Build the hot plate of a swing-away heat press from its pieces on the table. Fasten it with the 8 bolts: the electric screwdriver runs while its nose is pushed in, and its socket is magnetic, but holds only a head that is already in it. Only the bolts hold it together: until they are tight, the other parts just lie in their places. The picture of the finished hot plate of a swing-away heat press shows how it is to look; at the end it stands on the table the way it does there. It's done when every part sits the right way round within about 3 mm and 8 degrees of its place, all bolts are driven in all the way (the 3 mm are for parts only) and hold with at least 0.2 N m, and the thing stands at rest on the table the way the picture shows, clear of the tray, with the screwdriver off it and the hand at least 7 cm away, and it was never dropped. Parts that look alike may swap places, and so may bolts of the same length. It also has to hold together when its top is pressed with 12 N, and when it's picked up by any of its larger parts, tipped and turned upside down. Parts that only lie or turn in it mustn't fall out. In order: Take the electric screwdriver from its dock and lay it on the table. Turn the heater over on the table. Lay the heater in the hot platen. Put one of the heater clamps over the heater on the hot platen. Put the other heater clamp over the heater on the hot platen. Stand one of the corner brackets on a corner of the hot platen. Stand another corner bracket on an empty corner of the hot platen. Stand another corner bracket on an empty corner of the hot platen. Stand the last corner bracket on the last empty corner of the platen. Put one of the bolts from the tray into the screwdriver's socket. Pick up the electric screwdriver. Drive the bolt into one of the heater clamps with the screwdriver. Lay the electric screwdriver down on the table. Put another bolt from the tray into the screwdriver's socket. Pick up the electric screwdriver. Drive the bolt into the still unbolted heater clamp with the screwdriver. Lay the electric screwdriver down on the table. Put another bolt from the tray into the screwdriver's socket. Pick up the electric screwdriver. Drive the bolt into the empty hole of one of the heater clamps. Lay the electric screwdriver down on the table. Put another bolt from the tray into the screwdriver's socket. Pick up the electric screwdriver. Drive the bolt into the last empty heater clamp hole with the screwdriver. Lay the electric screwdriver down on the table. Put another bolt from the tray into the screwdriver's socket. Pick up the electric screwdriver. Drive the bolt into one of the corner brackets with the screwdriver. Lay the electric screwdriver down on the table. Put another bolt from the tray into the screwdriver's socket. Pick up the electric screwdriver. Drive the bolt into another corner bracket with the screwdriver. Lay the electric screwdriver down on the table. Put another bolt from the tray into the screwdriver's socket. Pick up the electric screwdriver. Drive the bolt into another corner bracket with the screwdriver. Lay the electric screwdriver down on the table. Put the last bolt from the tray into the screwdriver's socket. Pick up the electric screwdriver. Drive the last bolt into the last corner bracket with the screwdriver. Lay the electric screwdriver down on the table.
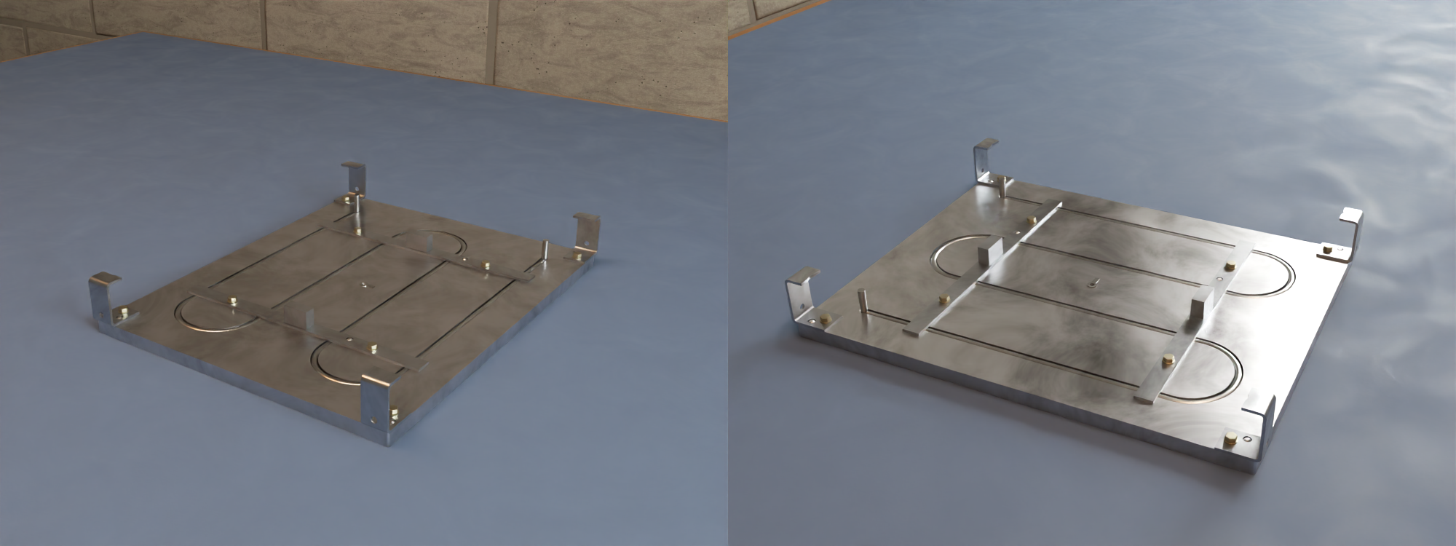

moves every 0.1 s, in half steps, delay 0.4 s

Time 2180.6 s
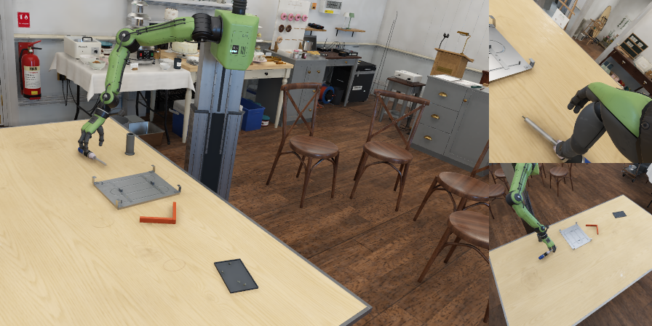C524 R359704703499600507444505418064t515508624i524586625m506586625r490540566e382594758

Rt500493500i500502500m500501500r500500501
Rt499485501m500505501
hold
hold
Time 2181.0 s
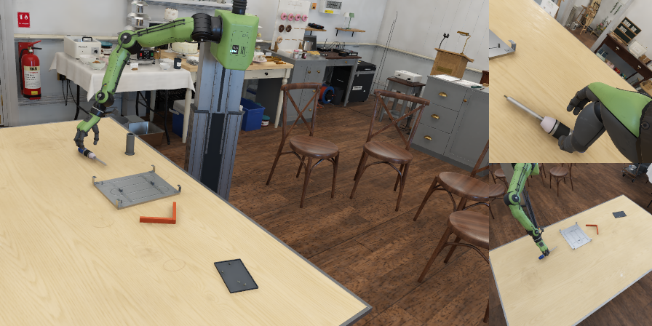C524 R353709714505600506435508425044t516521624i523579625m506580625r490540564e383596763

hold
hold
hold
hold
